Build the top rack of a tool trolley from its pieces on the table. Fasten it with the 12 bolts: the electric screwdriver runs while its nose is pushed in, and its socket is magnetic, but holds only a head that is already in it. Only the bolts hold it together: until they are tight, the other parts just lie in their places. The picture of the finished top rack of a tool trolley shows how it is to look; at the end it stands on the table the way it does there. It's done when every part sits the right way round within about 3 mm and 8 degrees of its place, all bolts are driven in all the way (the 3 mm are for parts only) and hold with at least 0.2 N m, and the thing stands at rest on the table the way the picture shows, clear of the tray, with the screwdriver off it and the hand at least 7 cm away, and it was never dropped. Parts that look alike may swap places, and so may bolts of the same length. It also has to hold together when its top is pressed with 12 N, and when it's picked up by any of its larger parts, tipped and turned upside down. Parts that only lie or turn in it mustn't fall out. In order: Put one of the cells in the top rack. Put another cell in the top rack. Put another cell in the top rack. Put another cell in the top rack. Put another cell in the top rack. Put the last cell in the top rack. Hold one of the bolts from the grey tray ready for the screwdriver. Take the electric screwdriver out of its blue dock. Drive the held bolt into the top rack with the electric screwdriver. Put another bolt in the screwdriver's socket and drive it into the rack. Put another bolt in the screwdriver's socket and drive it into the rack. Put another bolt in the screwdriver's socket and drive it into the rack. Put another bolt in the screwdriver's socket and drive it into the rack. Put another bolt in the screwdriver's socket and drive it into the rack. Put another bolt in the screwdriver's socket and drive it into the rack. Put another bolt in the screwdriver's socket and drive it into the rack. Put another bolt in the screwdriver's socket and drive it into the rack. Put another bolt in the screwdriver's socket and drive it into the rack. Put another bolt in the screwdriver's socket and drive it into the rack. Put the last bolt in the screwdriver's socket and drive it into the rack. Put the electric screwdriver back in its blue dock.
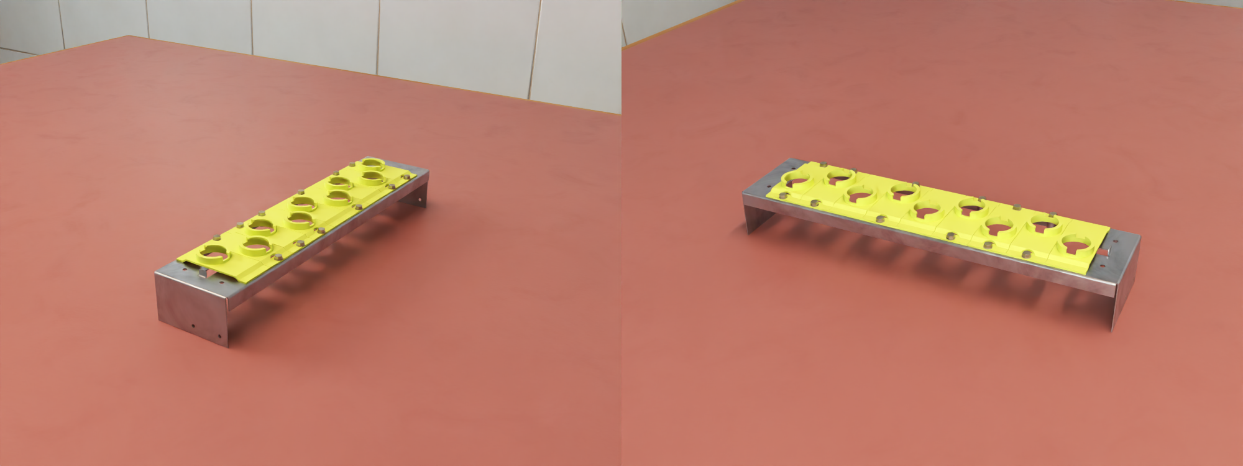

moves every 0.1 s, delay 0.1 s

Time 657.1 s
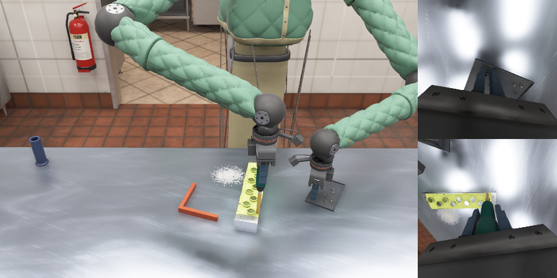C535 R536682454501600499499499400034e433590518 L587726483499600501534500594011e689654556

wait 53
R500500501
R500501501 L501499500499501500500
R500502501 L503499499
R500503501 L505498499500501500500e499496495
R500503501 L507498498
L508499497500502500500
L506500498
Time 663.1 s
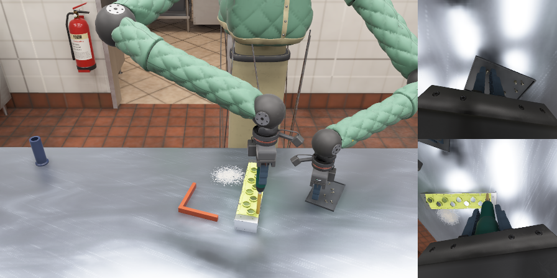C535 R536682454500600499499499400034e433590518 L589726482499600500535500593011e691653555

L504499499
R500502500 L502499500500500500489
hold
hold
hold
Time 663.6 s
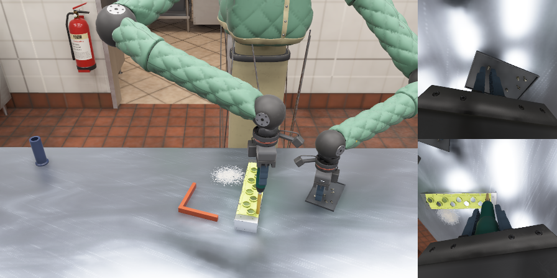C535 R536683453500600500499500400034e433591518 L590726482499600500537500593011e692652556

hold
hold
hold
hold
hold
